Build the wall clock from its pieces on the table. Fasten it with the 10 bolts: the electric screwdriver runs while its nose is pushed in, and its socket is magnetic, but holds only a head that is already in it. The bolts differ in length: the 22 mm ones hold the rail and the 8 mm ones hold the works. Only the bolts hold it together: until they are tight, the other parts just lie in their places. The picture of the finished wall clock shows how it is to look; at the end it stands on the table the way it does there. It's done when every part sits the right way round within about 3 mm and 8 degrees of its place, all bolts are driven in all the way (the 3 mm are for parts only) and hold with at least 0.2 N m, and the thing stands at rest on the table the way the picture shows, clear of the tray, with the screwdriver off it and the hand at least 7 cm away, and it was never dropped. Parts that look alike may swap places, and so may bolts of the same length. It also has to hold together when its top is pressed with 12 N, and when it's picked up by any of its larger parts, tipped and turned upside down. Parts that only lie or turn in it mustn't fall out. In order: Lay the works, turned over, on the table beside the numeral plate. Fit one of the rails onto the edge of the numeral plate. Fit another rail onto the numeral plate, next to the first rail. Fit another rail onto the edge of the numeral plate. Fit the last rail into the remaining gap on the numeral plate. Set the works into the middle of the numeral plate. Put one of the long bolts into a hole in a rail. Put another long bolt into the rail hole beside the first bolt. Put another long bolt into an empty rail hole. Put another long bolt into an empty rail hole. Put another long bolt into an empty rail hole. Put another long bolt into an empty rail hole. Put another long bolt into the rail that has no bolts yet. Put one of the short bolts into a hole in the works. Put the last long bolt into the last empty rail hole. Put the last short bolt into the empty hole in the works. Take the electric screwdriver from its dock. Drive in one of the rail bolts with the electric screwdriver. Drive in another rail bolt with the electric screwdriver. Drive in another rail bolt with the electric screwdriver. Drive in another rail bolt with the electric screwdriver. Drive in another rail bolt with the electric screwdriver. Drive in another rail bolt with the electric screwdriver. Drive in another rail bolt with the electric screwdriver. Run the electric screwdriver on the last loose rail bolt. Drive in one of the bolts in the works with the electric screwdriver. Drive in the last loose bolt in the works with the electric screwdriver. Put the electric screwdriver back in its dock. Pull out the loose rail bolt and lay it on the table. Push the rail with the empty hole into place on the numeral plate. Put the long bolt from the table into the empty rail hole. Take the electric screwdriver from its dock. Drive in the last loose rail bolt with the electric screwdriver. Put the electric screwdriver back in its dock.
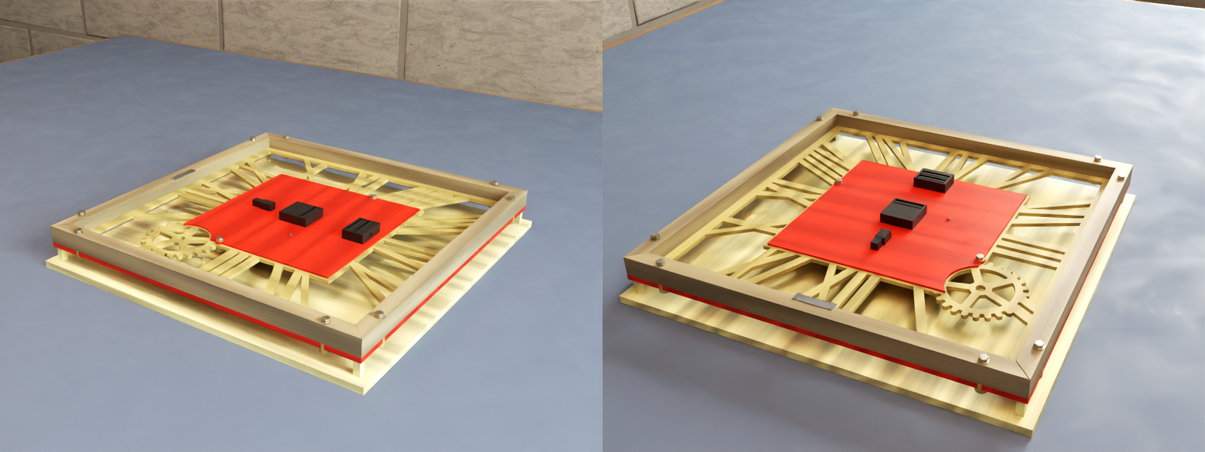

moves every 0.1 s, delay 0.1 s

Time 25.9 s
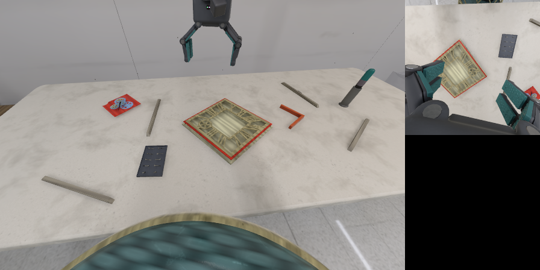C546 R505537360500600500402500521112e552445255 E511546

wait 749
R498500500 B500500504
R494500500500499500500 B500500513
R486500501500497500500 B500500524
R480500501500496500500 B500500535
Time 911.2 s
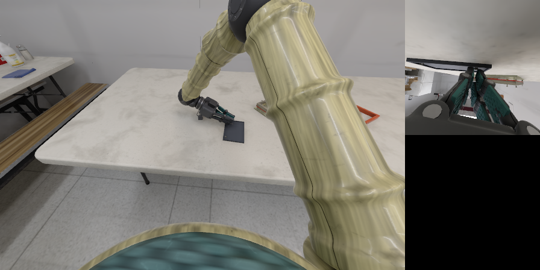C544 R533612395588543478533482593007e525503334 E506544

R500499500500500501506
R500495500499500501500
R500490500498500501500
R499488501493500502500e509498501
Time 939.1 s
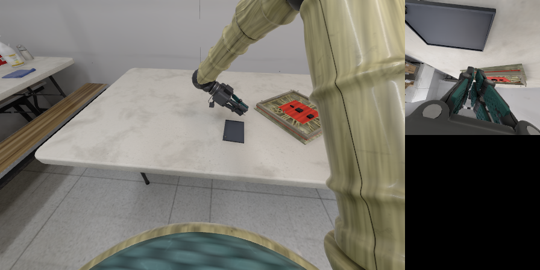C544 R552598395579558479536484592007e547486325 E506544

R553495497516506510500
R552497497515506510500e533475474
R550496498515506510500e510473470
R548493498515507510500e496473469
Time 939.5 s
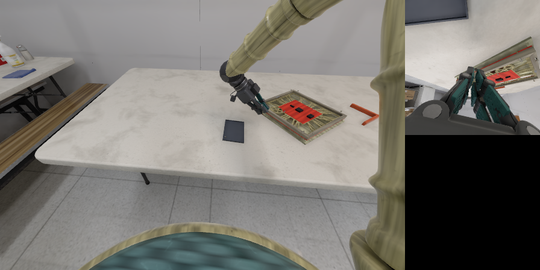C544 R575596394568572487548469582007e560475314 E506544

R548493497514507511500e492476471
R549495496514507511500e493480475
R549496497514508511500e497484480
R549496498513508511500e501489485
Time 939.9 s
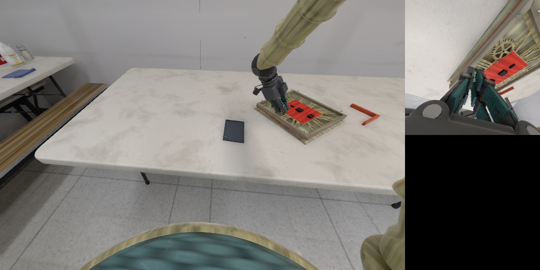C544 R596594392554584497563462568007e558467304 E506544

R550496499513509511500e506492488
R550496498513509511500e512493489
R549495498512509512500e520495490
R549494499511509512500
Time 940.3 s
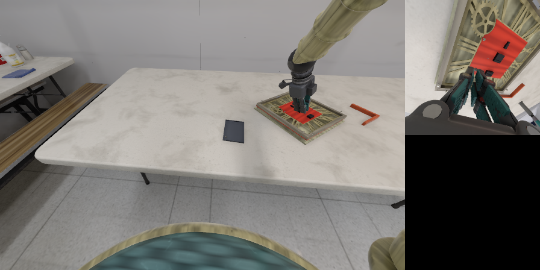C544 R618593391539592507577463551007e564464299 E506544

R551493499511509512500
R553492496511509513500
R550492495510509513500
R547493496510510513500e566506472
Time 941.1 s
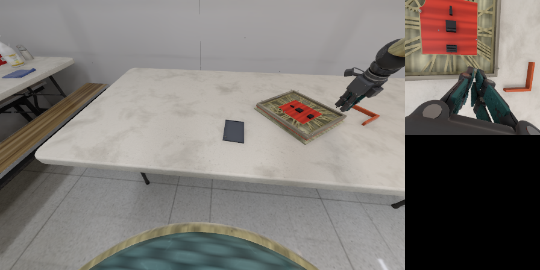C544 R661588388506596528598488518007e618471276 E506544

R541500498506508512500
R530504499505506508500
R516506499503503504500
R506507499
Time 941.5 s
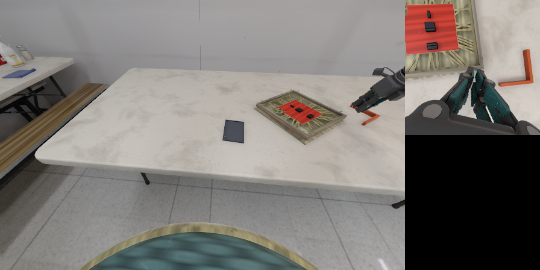C544 R675590387496594535600501509007e633479269 E506544

R501514499e507507502
R499522500
R499525500
R498522500
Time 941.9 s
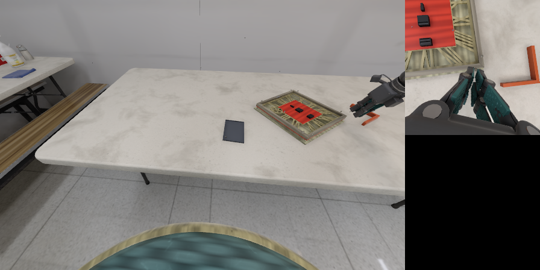C544 R675598387496594535600501509007e636482271 E506544

R498512499
R499504499
hold
hold
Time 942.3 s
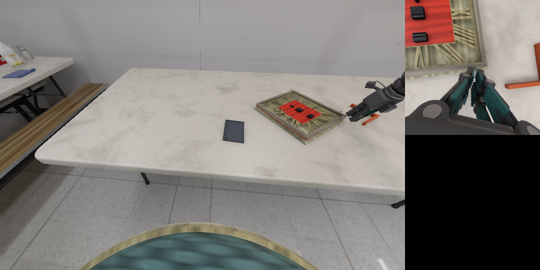C544 R675602386497594535600500509007e637484273 E506544

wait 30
R499500501
R499501505
R499503507
R499504505
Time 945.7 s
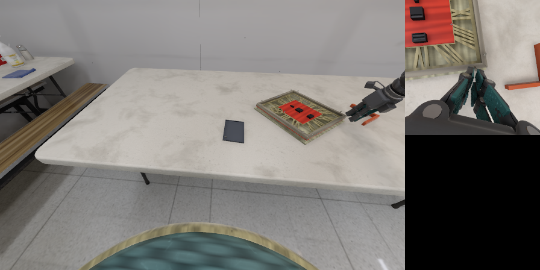C544 R675602388497594535600500509007e637484274 E506544

R499503502
hold
hold
hold
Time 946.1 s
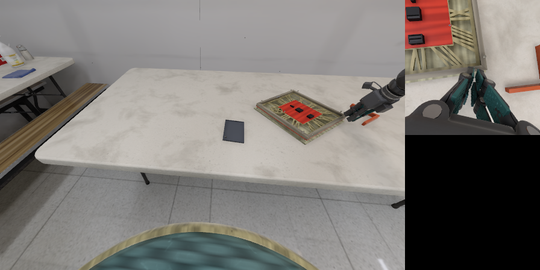C544 R675603389497594535600500509007e637485275 E506544

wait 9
R499500500
R500501500
R500501500
R499501500
R499501500
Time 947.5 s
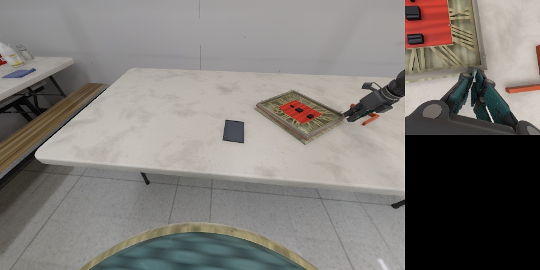C544 R675604389497594535600500509007e637485275 E506544

hold
hold
R499500500
R499501501
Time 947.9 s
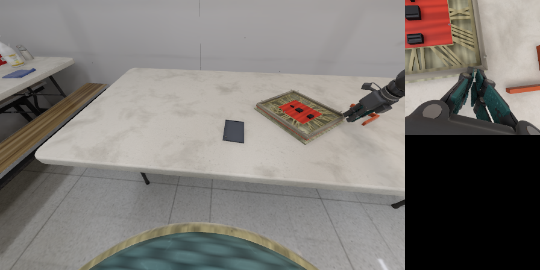C544 R675604389497594535600500509007e637485275 E506544

hold
R500501500
hold
R500501499e504503498
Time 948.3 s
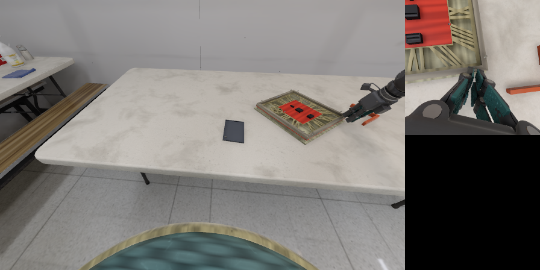C544 R675605389497594535600500509007e637486276 E506544

hold
R500501500
hold
R499501500
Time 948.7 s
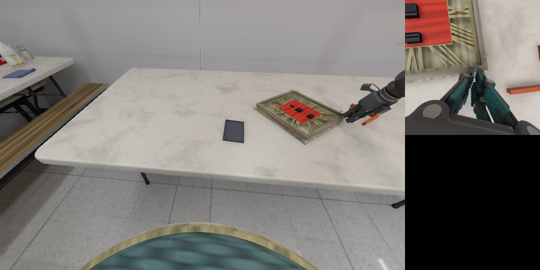C544 R675605389497594535600500509007e638486275 E506544

R499502499
R499502499
R499502500
R499502500
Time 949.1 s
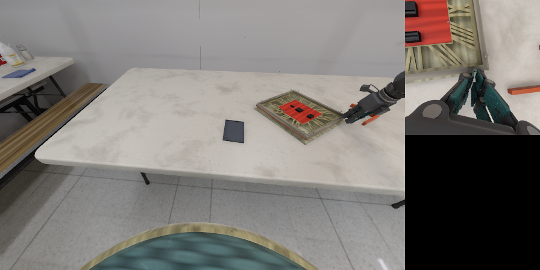C544 R675607389497594535600500509007e638487276 E506544

R499503499
hold
hold
hold
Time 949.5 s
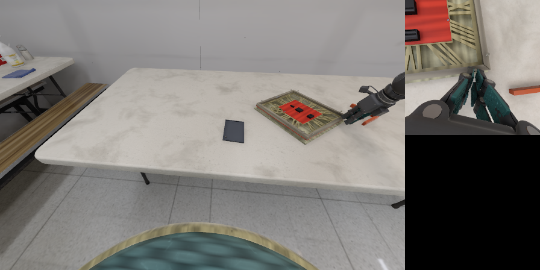C544 R675608389497594535600500509007e638487276 E506544

hold
hold
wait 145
R500499500500500500505
hold
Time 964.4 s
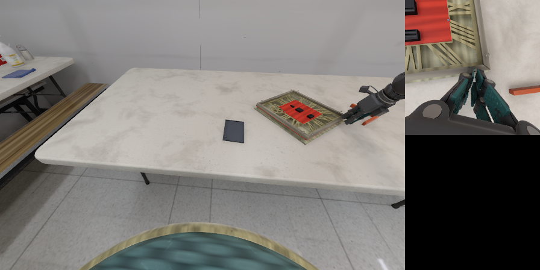C544 R675607389497594535600500509007e638487276 E506544

hold
hold
R499497500
R500491500
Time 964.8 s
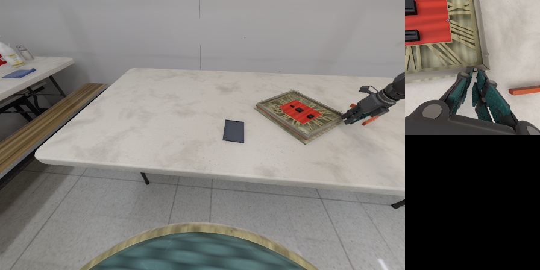C544 R675607389496594535600500509012e638487276 E506544

R500483499
R499476499
R499475499
R499479499
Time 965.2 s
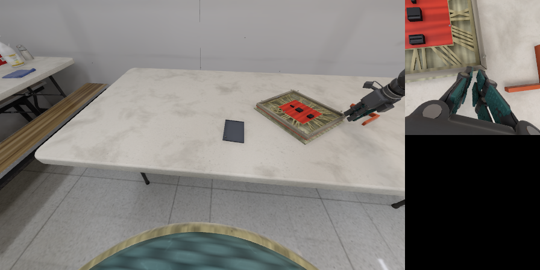C544 R675598388497594535600500509012e636483273 E506544

R499486499e499496494
hold
hold
hold
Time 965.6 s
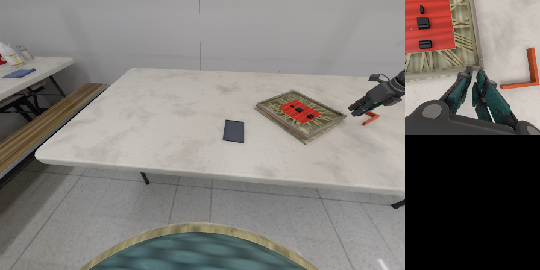C544 R675595388497594535600500509012e635482272 E506544

hold
hold
hold
hold
B496500500
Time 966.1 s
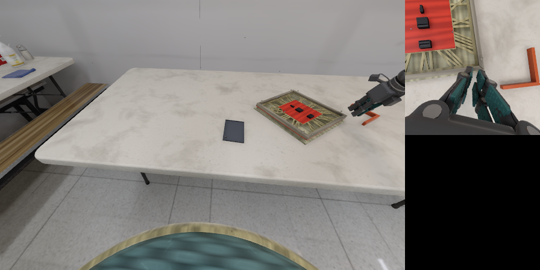C544 R675595388496594535600500509012e636482272 E506544

B483500500
B468500500
R499495497 B458500501
B456500501
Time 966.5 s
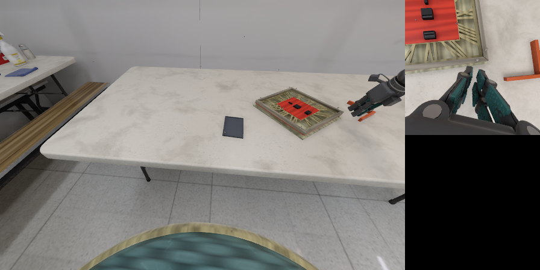C544 R675595388496594535600500509012e636482272 E506544

B463500501
B477500500
hold
hold
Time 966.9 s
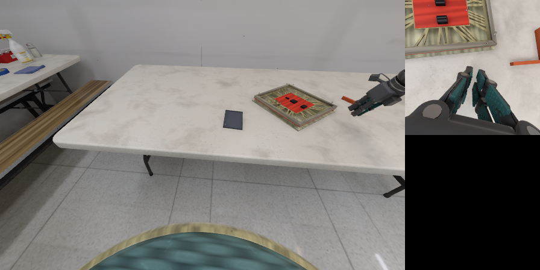C544 R675595388497594535600500509012e636482272 E506544

hold
R500499498
hold
R499500501
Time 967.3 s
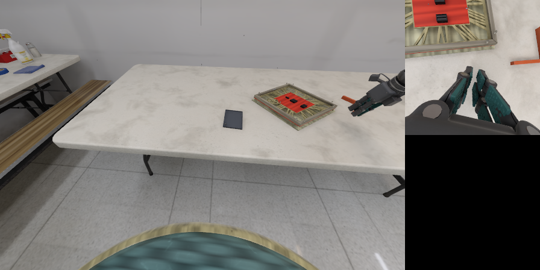C544 R675595388497594535600500509012e636482272 E506544

hold
hold
hold
hold
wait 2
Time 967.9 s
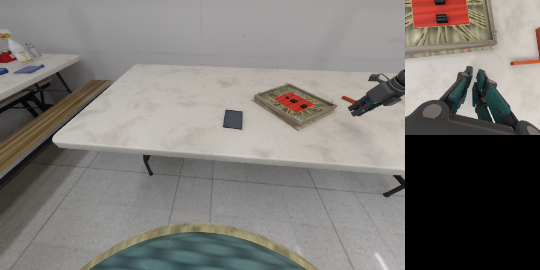C544 R675595388496594535600500509012e636482272 E506544

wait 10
R499495500
R498485500500499500500
R491481500502494498504
R477486500504486496500
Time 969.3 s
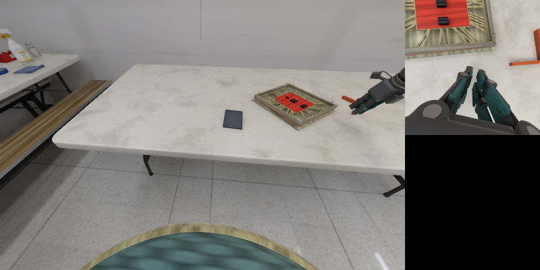C544 R673590388496593536599499513014e635480270 E506544

R465494499506478494500e507497479
R459499499507473492500
R456500499508472491497e513503478
R455500501509472490500
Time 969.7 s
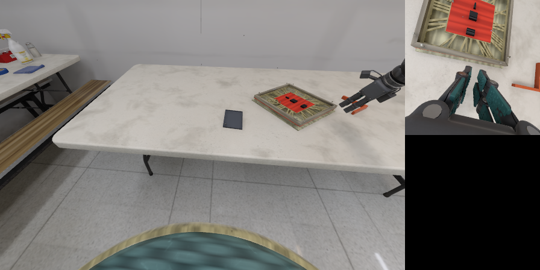C544 R657589389492590543587485547012e638479261 E506544

R456500502510472489500
R456502503510472489500e513508487
R455503503510472489500
R455504502510473488500
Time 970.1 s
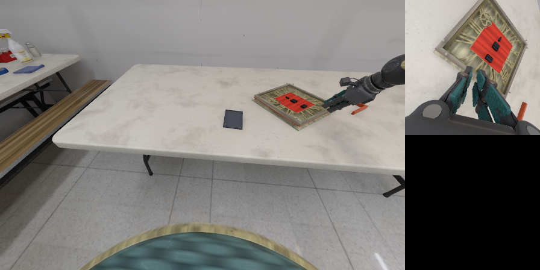C544 R638590390488585551557463574013e642482256 E506544

R455503502511473487500
R455502502512474486500e506505499
R456502501512475486500
R456503501512475486500
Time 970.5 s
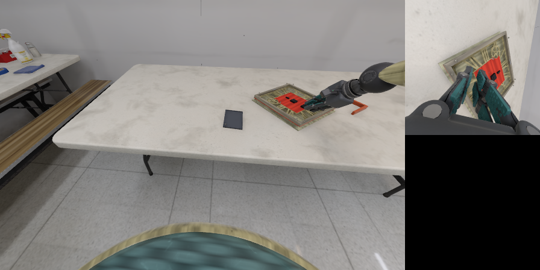C544 R619592391484579560515442580013e642482256 E506544

R455502500512475485500
R455502498512476484500
R455502498513477484500
R454501500513477483500
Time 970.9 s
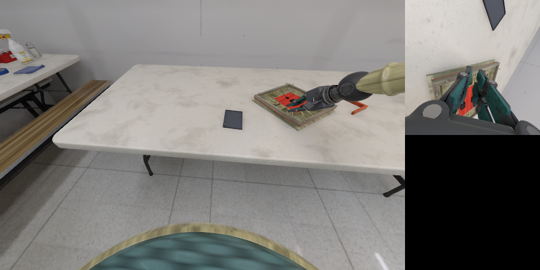C544 R599593391479572567472430566013e633476262 E506544

R456501501513478483500
R457502502513479483500e440473528
R457502503513479482500e441479528
R456503502514480481500e442484527
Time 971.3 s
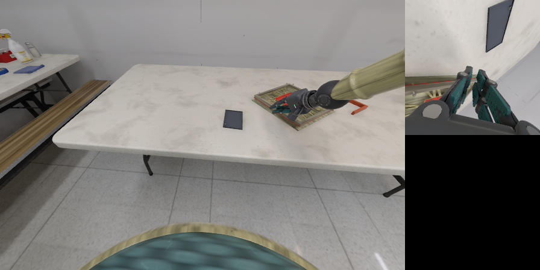C544 R580593393475565572436433538013e608464274 E506544

R455503501515480481500e446488525
R455501500515481480500e445490523
R456500500515482480500e441492522
R456502501516482479500e439496521
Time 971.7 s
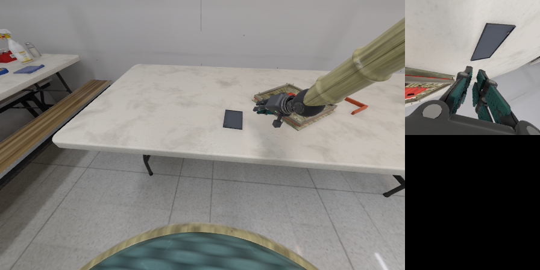C544 R561594393472556578412452503013e583459285 E506544

R456503502516482479500e438500521
R454503502516483479500e447503518
R455505502515485480500e454506518
R464514500513488482500e451511522
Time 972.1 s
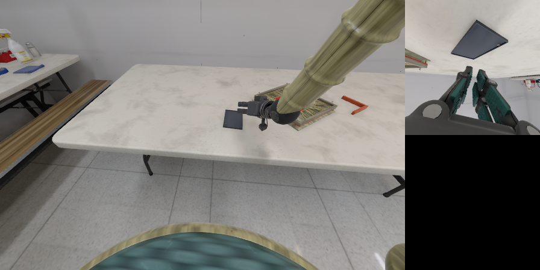C544 R542595395468547582405485472013e559460293 E506544

R475520500510491487500
R487522501506495493500
R497518501
R500510500
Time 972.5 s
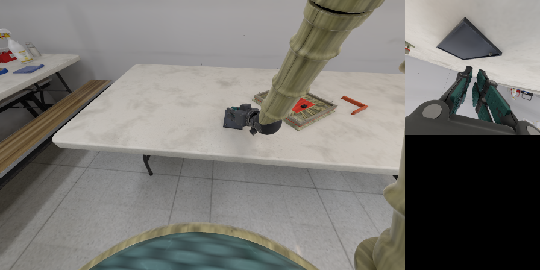C544 R535604395467544584407500464013e546466303 E506544

hold
hold
hold
hold
hold
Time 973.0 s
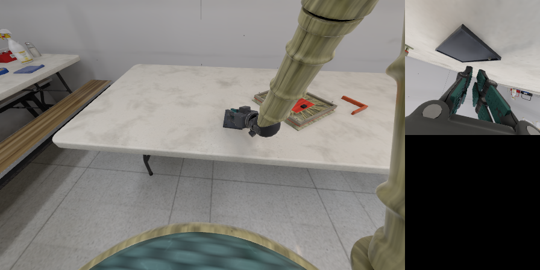C544 R535604395467544584407500464013e547467304 E506544

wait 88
R500500500500500500503
R497503499498500504503
R493506498497500508497
R491509497496500511500
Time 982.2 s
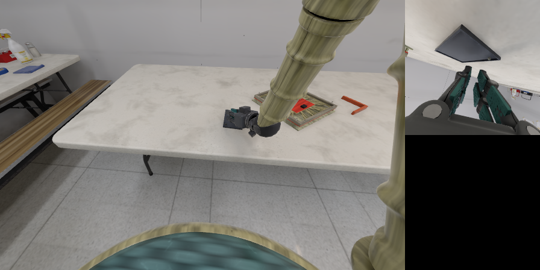C544 R534605395466544583407495464011e551468305 E506544

R490510497495500511500
R494509498497500507500
R498508498499500503500
R499507499
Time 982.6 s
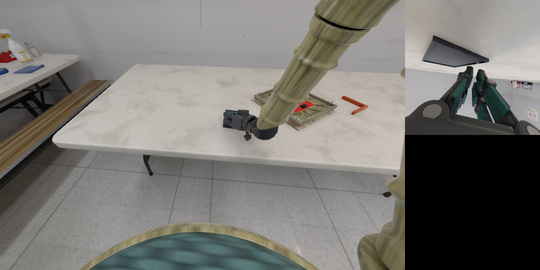C544 R531609394461543581408482465010e558471309 E506544

R500507500
hold
hold
R500500500
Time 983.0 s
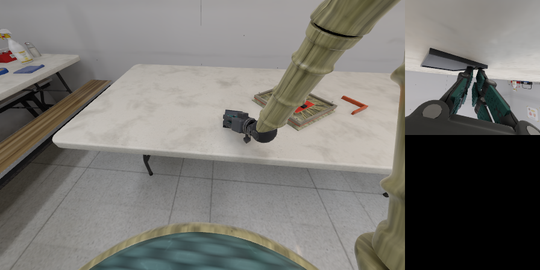C544 R531612394460543581408482465010e559472311 E506544

hold
hold
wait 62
R500500500500500500503
R500500500500500500503
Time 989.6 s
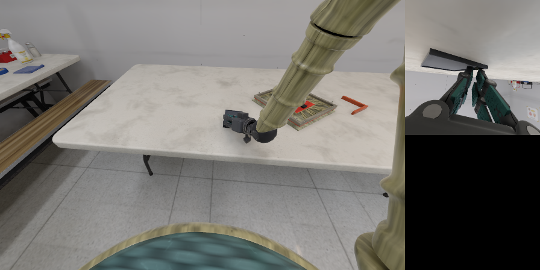C544 R531612394460543581408482465012e559472311 E506544

R500500500500500500497
hold
hold
hold
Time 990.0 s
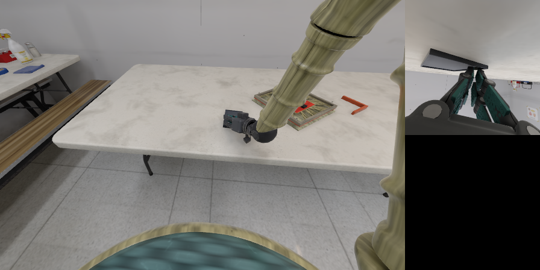C544 R531612394460543581408482465007e559472311 E506544

R501499501
R502500501500500500497
R503500501
R504500501
R504500501
